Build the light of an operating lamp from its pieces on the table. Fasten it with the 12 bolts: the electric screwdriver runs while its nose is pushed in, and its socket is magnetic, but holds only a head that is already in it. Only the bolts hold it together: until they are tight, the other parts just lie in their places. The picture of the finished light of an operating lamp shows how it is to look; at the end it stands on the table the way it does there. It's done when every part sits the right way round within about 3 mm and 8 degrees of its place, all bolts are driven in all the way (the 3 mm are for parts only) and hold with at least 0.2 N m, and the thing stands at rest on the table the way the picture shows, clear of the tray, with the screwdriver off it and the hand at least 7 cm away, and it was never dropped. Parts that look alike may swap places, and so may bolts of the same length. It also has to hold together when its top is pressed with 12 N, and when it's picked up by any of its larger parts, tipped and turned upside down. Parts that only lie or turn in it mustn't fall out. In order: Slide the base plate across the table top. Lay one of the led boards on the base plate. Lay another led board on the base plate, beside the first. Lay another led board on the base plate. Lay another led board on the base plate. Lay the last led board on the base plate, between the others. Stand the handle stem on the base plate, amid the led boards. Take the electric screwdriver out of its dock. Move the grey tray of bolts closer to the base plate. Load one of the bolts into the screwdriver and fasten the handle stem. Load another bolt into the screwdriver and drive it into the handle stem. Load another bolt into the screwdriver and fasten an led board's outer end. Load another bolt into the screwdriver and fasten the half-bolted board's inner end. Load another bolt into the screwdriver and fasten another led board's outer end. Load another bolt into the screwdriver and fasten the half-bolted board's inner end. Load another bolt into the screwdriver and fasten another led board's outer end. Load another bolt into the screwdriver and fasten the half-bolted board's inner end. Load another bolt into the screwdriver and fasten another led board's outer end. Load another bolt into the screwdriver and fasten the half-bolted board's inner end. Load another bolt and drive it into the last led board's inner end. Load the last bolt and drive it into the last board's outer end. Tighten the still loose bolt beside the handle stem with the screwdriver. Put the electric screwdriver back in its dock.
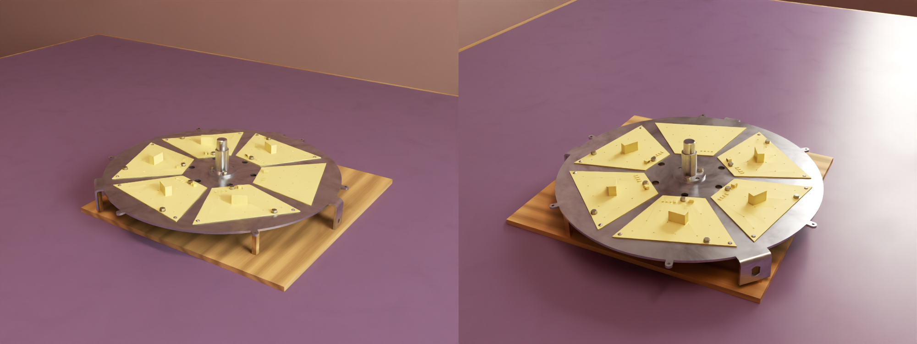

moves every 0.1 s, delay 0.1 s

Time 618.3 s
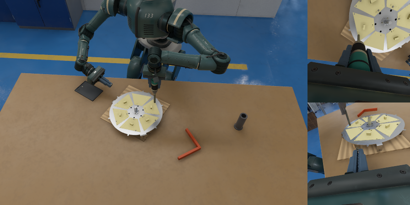C553 R438775485584526452450502413002e389760587 L499749463500600501402500518036e574703457

R502499500
hold
hold
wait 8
L500487500
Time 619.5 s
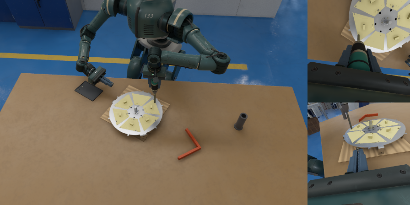C553 R439775485584524452450501413002e390761588 L499749463500600501402500518036e574703457

L500465500
L500464500
L500480500
L496493502
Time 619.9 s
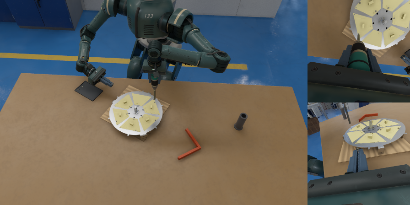C553 R439775485584524452450501413002e390761588 L499738463499600501402499518036e573700457

L490494504
L479493508
L467494512
L459495516e456491486
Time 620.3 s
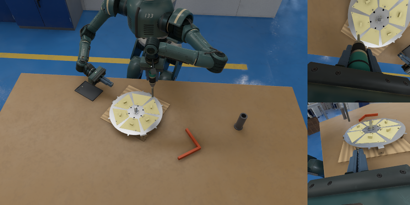C553 R439775485584524452450501413002e390761588 L493736465500600501402499518036e563698453

Re502501500 L456494519
L456493519
L455493518
L456495517500500501500
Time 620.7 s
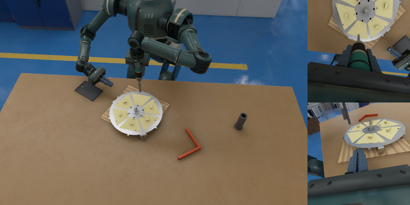C553 R439775485584524452450501413002e390761588 L474734473500600501402500518036e542693449

L455493516
L455493517
L454494518
L459496516
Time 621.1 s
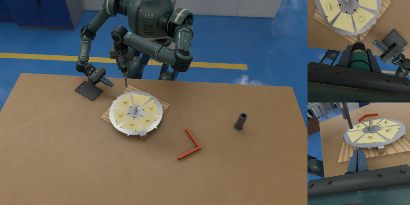C553 R439775485584524452450501413002e390761588 L455732480500600501402499518036e521690451

L466499513
L478502509499500501500
L489504505
hold
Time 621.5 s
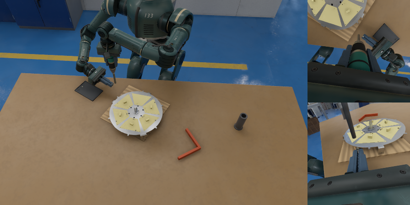C553 R439775485584524452450501413002e390761588 L442732485499600500402499518036e510689454

L500500500
hold
hold
hold
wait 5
